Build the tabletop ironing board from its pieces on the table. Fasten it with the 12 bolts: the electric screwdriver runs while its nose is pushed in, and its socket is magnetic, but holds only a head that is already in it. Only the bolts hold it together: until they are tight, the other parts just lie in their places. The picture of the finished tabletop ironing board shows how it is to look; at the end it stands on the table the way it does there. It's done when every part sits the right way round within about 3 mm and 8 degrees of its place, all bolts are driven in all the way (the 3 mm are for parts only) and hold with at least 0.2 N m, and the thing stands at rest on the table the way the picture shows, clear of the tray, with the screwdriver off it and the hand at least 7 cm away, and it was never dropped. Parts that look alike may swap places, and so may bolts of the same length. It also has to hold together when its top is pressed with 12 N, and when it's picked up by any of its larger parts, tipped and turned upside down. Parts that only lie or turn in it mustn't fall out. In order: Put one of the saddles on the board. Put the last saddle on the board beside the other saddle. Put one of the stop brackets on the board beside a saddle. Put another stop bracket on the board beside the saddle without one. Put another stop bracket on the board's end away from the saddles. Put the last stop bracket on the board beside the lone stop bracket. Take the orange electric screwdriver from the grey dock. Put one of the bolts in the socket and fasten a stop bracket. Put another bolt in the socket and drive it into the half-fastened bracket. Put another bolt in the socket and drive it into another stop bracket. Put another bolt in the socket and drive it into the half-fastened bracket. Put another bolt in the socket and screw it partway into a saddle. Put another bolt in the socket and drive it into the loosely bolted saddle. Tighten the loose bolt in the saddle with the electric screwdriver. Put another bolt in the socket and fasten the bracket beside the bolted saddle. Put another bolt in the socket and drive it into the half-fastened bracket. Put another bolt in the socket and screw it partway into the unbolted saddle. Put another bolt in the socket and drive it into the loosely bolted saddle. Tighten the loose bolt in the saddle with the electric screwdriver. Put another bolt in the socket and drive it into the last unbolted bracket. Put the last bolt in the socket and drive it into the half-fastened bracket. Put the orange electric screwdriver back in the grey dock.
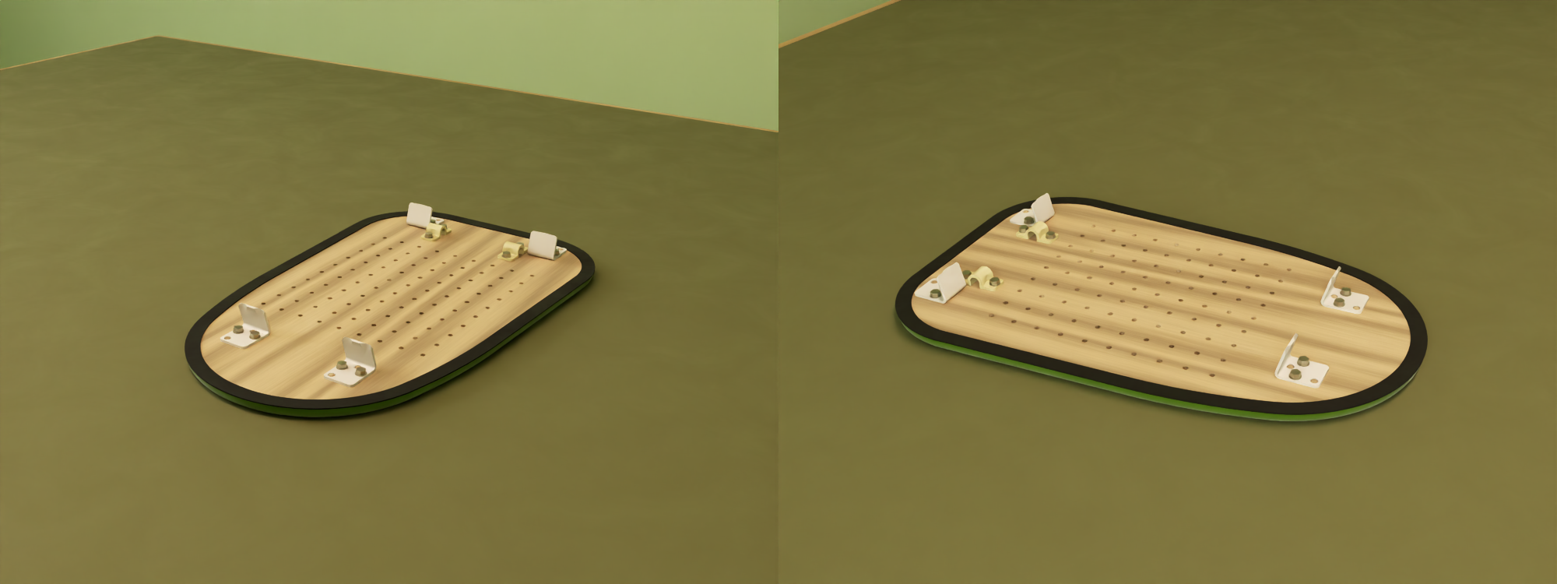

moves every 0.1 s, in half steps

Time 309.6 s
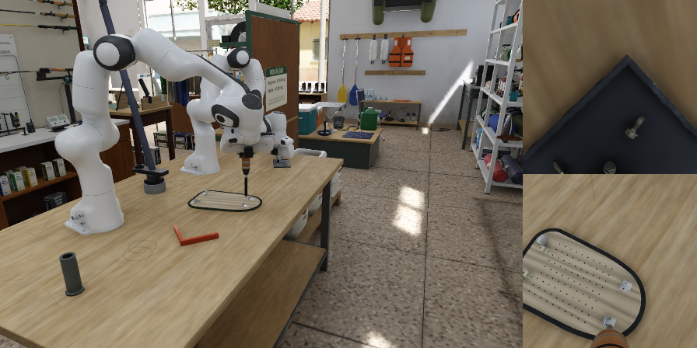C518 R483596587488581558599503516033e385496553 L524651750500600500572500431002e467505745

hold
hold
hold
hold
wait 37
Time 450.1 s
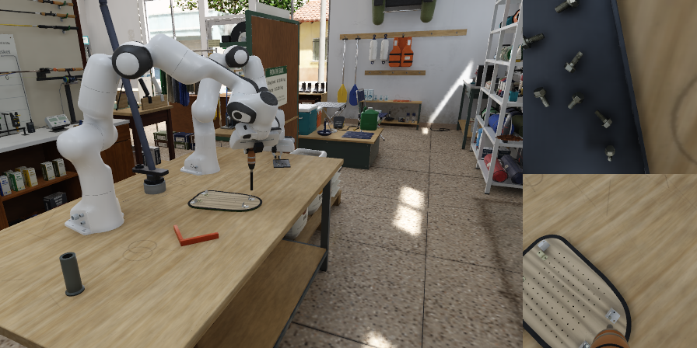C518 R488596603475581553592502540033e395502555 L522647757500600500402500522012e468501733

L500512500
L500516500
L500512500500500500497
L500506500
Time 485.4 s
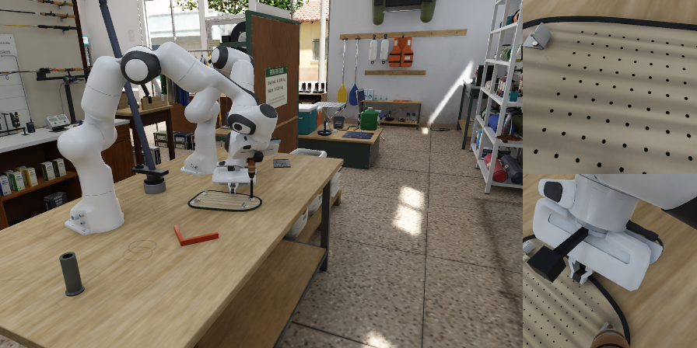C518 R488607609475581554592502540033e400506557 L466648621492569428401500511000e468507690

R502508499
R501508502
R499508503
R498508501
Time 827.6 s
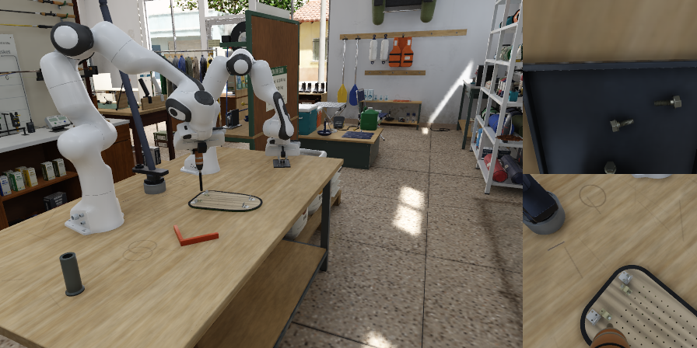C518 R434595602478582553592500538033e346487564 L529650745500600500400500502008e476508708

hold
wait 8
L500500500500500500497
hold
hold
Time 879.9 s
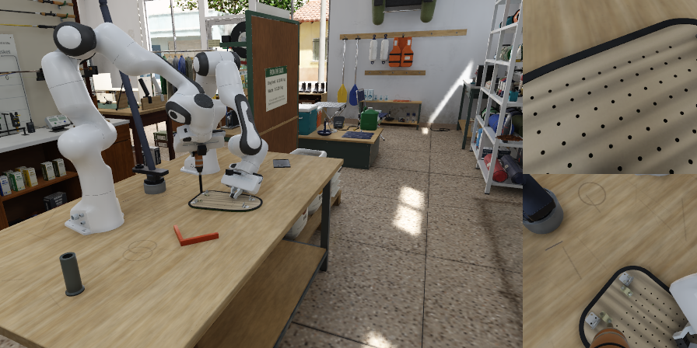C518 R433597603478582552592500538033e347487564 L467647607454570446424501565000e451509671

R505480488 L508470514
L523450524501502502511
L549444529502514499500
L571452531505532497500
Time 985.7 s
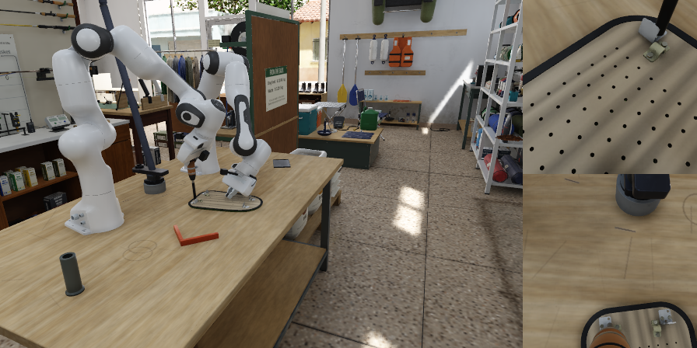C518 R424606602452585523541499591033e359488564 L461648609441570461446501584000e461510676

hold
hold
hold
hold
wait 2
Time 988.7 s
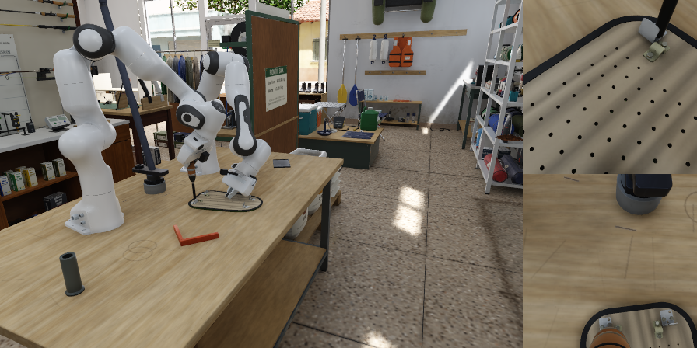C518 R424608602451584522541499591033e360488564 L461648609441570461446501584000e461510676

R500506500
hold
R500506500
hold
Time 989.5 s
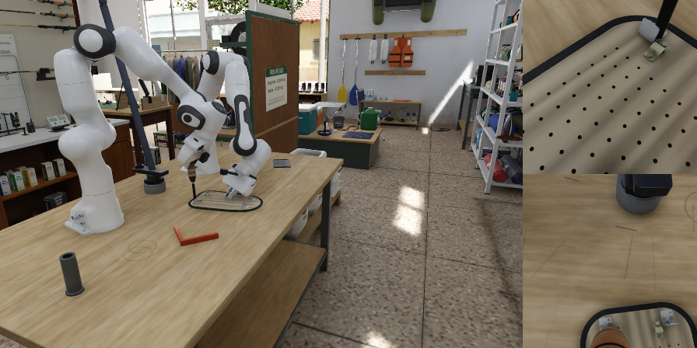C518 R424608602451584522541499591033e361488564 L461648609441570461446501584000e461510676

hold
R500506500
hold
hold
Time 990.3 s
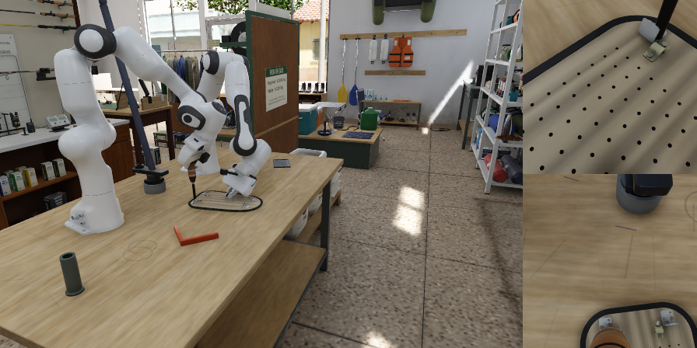C518 R424609602451584522541499591033e361488564 L461648609441570461446501584000e461510676

hold
R498506501
hold
hold
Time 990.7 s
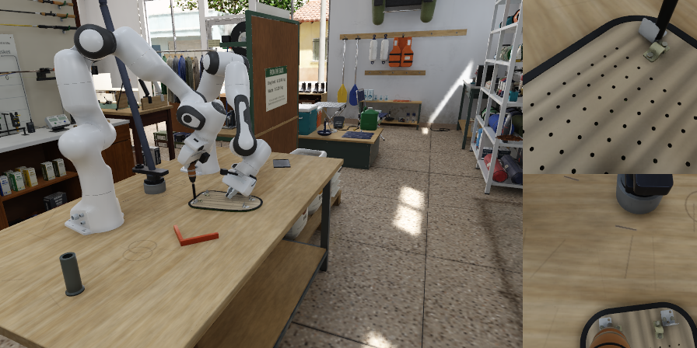C518 R424609602451584522541499591033e361488564 L461648609441570461446501584000e461510676

hold
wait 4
R500498500
R498490501
R498482501
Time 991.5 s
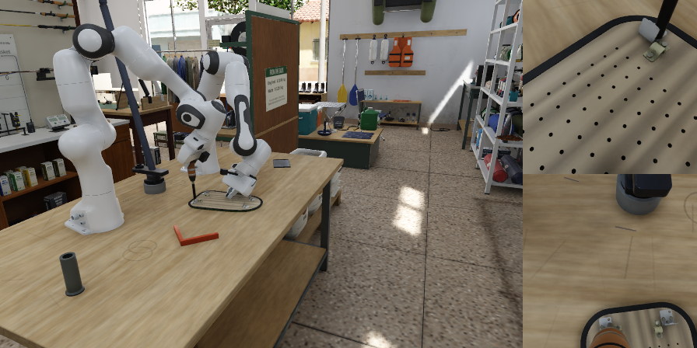C518 R424607602452585522541499591033e360488564 L461648609441570461446501584000e461510676

R498474501
R500460500
R502452499
R509456495
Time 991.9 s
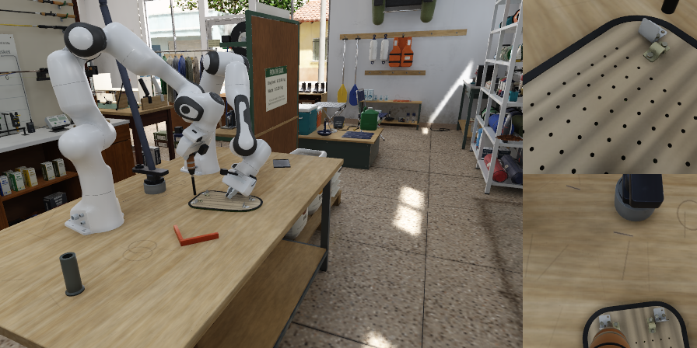C518 R424600603452585523541498591033e354487564 L461648609441570461446501584000e461510676

R514468492
R512482493
hold
hold
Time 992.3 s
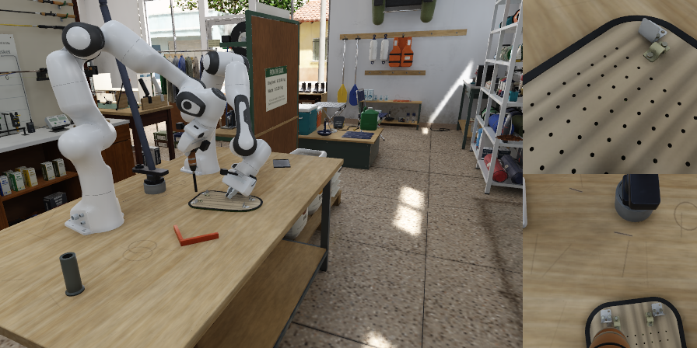C518 R426596601452585523541499591033e353487564 L461648609441570461446501584000e461510676

hold
hold
hold
hold
R500498500498500501500
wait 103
R500484500 L498500501
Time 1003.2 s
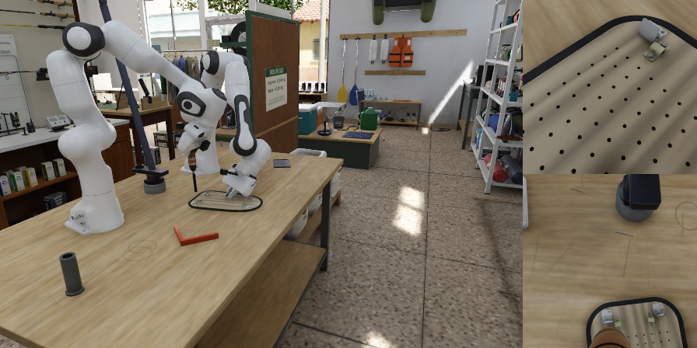C518 R426596601452585522541500591033e353487564 L461648609441570461446501584000e461510676

R500462500 L499484503
R493446481500506500500 L502468520
R484444452501514502500 L509460543
R472454424501520502500 L509458564
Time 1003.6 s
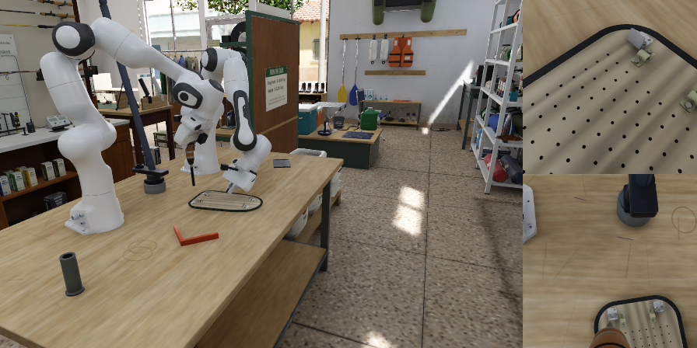C518 R424588599452585523544500590033e344487564 L461643612440570462446500584000e458505681

R463468408501524502500 L511456575499500503540
R461476400501528502500 L513452578499502503540
R460478398499528503500 L515452582500502500540
R462480397499528503500 L514450584500502500540
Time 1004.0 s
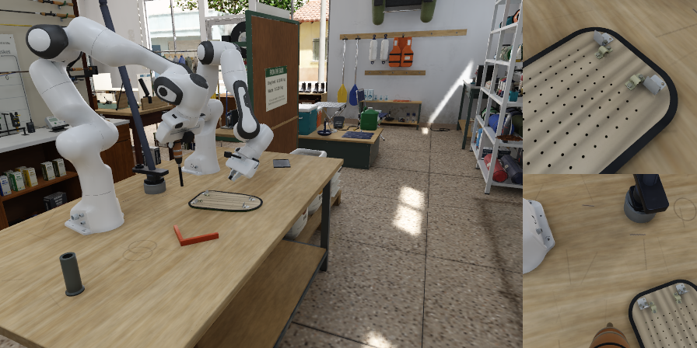C518 R416581577458584534562499579033e328490565 L464633630440570461446500584018e451496693

R461482396499528503500e455516522 L516450588501500502540
R461482396499526503500 L520450590501500502528
R460484398498526501500 L523450591
R462486397498528501500 L529448587
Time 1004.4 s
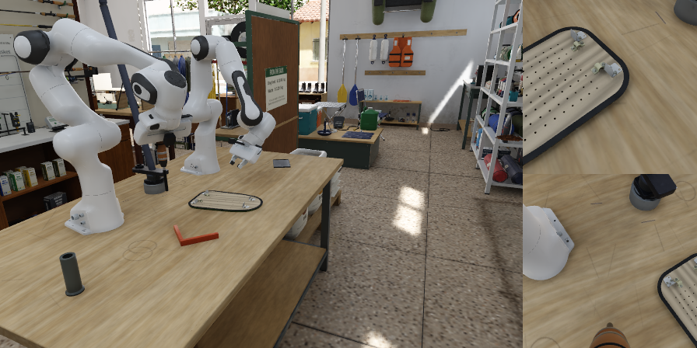C518 R408577555466584542577499564033e320493569 L468622649440570461446501584060e440490706

R461486396501528502500 L541448583
R461486396501528502500 L554448570
R461488396499528503500 L569450555
R460490396499528503500 L572454541
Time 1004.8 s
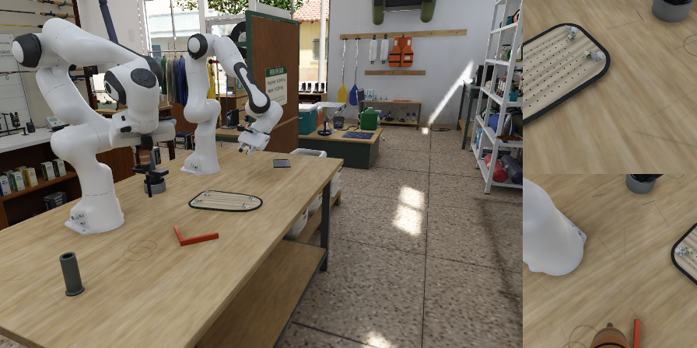C518 R399574533475583549588499547033e320493571 L479611663440570461446501584060e434488714

R461492396499528503500 L568464530
R459494397500528500500 L555474519
R459496397500528500500 L539482512
R461496396499528503500 L523488508
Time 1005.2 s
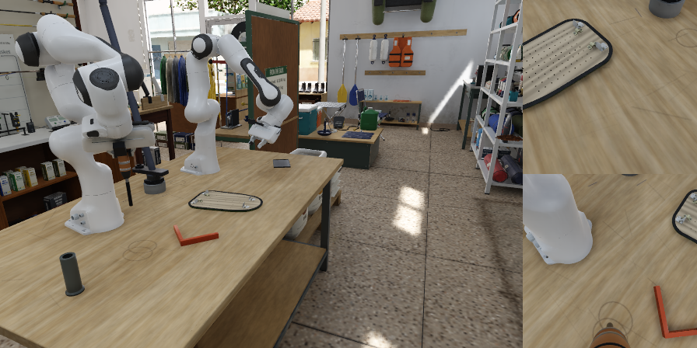C518 R391573511486583554596499527033e325491568 L491605668440570461446500584060e437488715

R461498396499528503500 L509496504
R461500396500528500500
R458500395500528500500
R461504396501528502500
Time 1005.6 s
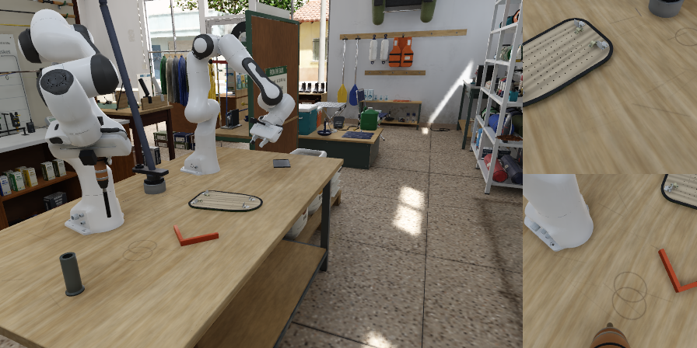C518 R384572492496583556600499509033e334488559 L492604669440570461446500584060e438488715

R463506396501528502500
R463508396501528502500
R462508397500528500500
R463512408500526500500
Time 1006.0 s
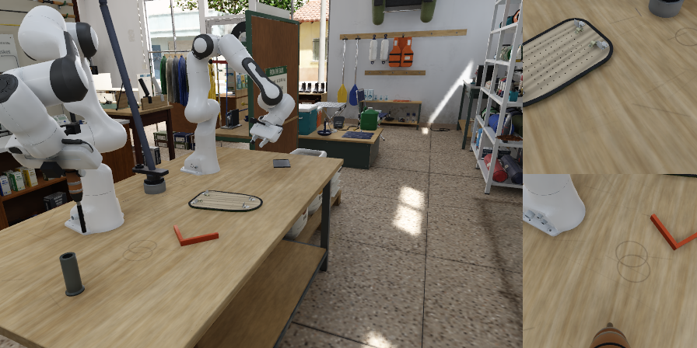C518 R375573467508582556599500486033e343487545 L492604669440570461446500584060e437488715

R469514423500522500500
R481520447500514500500
R489526474498506501500
R497522490498502501500
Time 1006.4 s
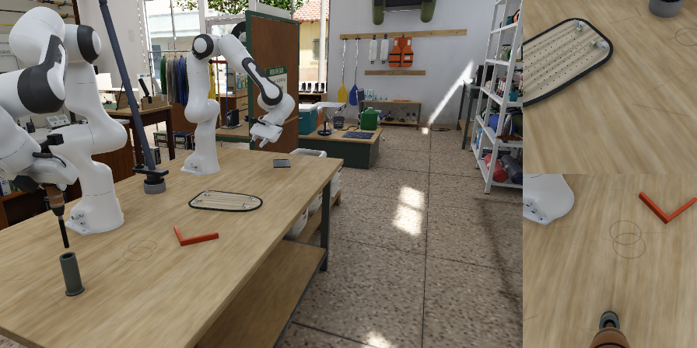C518 R370578456514582555597500475033e349489536 L492604669440570461446500584060e438488715

R499510498
hold
hold
hold
hold
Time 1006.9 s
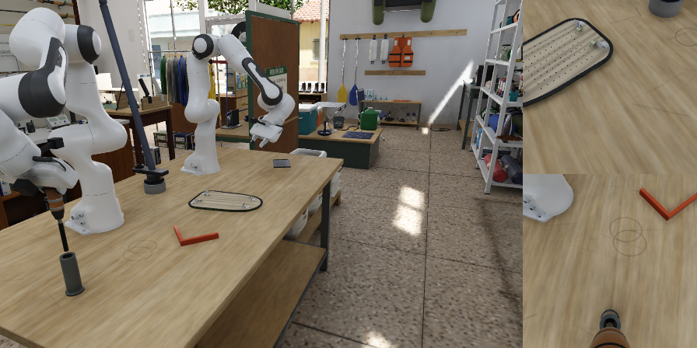C518 R370579455514582555597500475033e349489536 L492604669440570461446500584060e438488715

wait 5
R500502500
R499512498
R499522498
R500530500
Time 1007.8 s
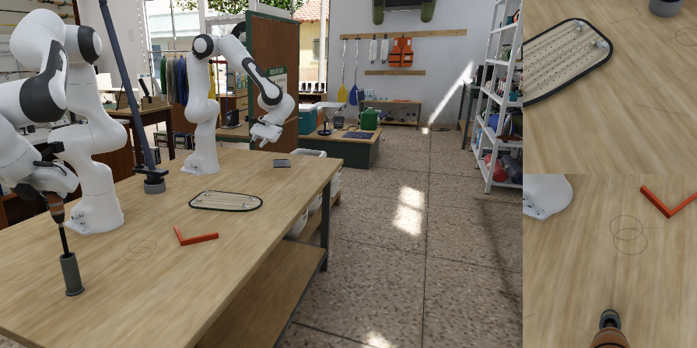C518 R370582455514582555597500475033e350490535 L492604669440570461446500584060e438488715

R500536500
R500546500
R500550500
R500554500
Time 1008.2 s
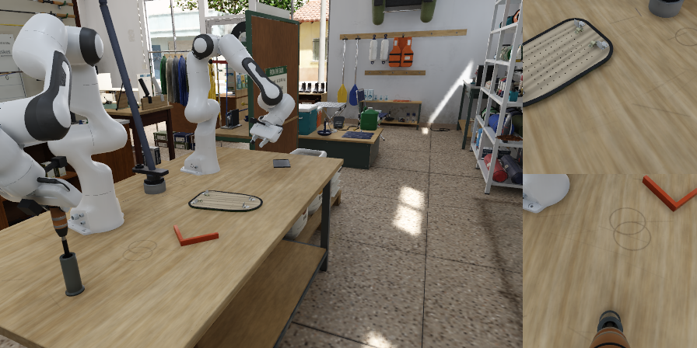C518 R370591455515582555597500475033e353491531 L492604669440570461446500584060e437488715

R500554500
R500548500
R500538500
R500530500
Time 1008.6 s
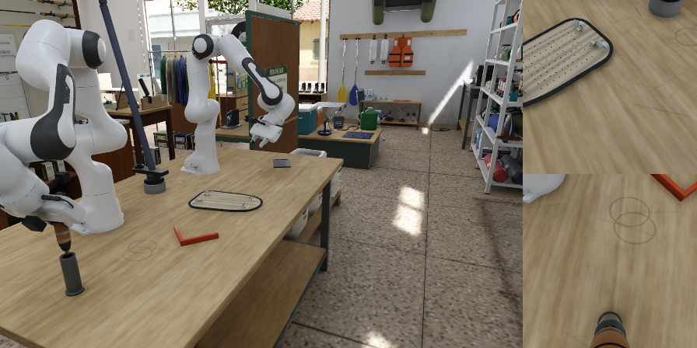C518 R370602455515582555597500475033e356493527 L492604669440570461446500584060e437488715

R500522500
R500510500
hold
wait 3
R502500499
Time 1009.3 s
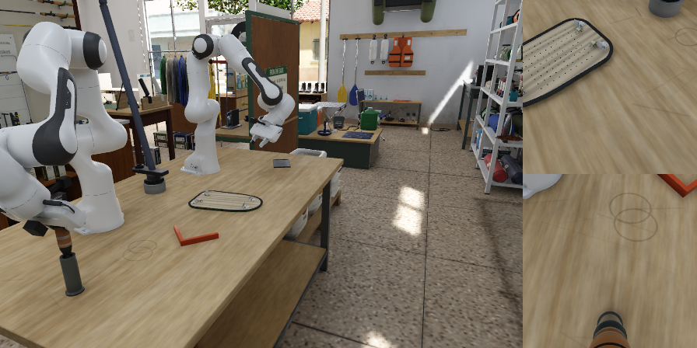C518 R370605455514582555597500475033e357493525 L492604669440570461446500584060e438488715

R501504497
R499506498
R500504500
R500504500
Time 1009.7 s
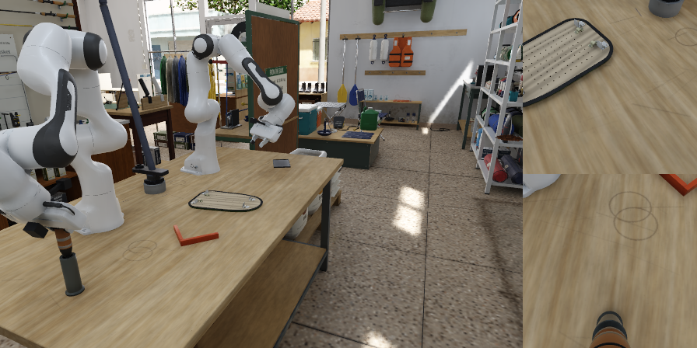C518 R370606455515582555597500475033e358494525 L492604669440570461446500584060e438488715

R500506500
R500506500
R500504500
R500504500
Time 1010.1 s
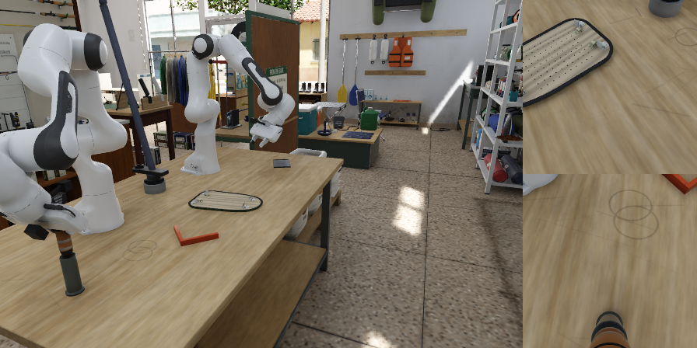C518 R370607455514582555597500475033e358494524 L492604669440570461446500584060e438488715

R500504500
R500504500
R499504498
R499504498
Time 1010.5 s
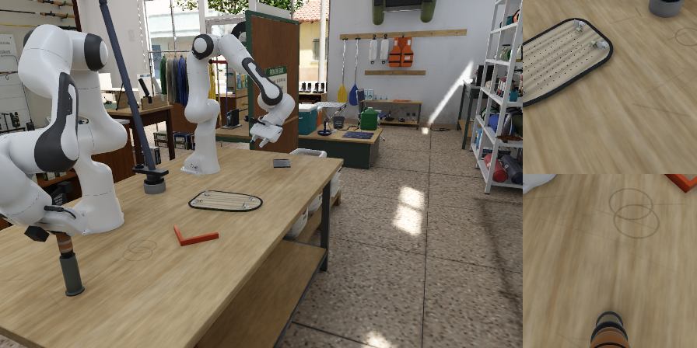C518 R370609455514582555597500475033e359494523 L492604669440570461446500584060e438488715

R500502500
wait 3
R500500500500500500527
hold
hold
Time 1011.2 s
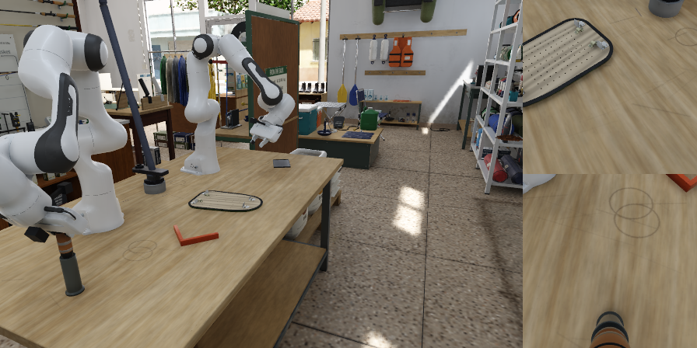C518 R370609455514582555597500475037e359494523 L492604669440570461446500584060e438488715

hold
hold
hold
hold
R499490494
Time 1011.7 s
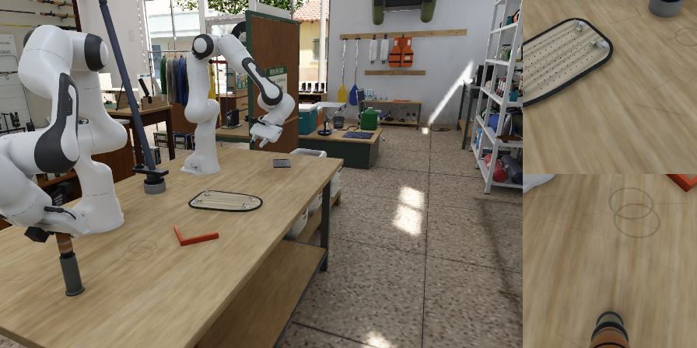C518 R370609455514582555597500475060e359494523 L492604669440570461446500584060e438488715

R495478484
R493464476
R491458473
R492450470 L502500499
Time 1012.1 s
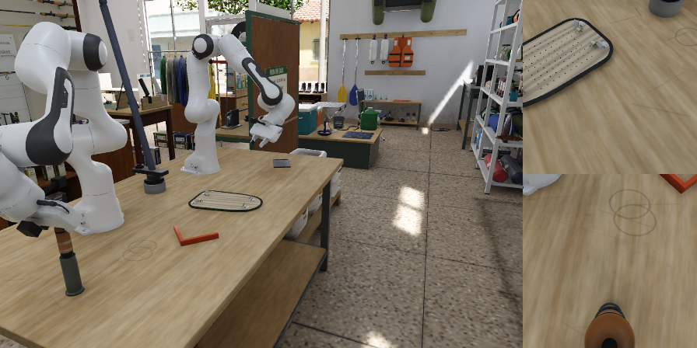C518 R369602451514583555597500475060e358494523 L492604669440570461446500584060e437488715

R492444470
R494440473
R495444480
R498454485
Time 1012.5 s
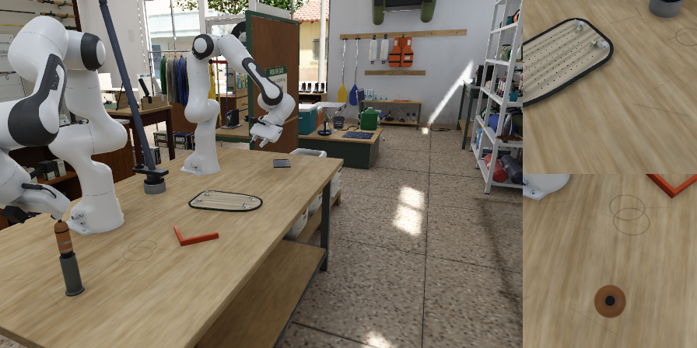C518 R367590445514583554597500475060e357494524 L492604669440570461446500584060e438488715

R498468489
R499482494
hold
hold
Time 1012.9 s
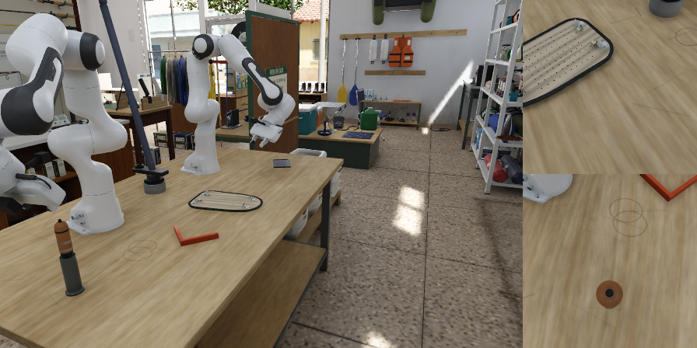C518 R367585444514583555597500475060e356494524 L492604669440570461446500584060e438488715

hold
hold
hold
hold
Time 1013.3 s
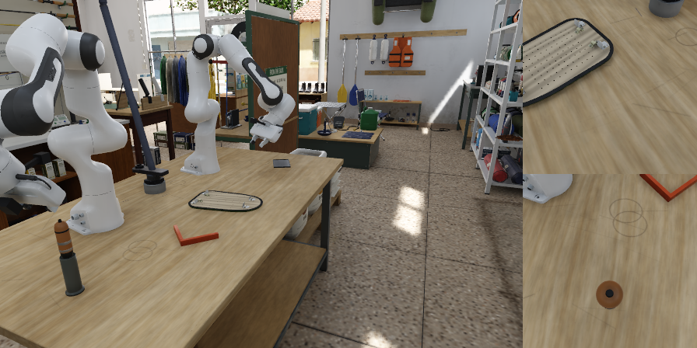C518 R367585444514582555597500475060e357494524 L492604669440570461446500584060e438488715

hold
hold
hold
hold
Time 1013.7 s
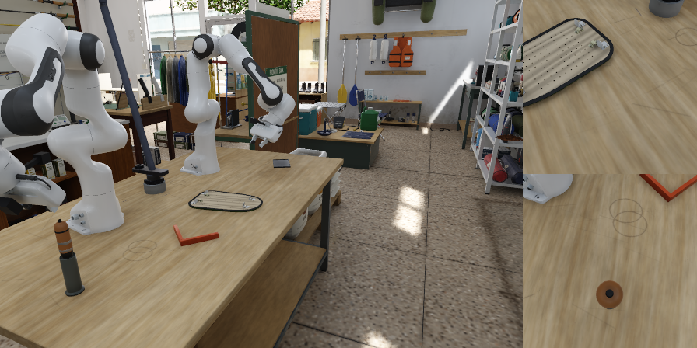C518 R367585444514582555597500475060e357494524 L492604669440570461446500584060e438488715

done
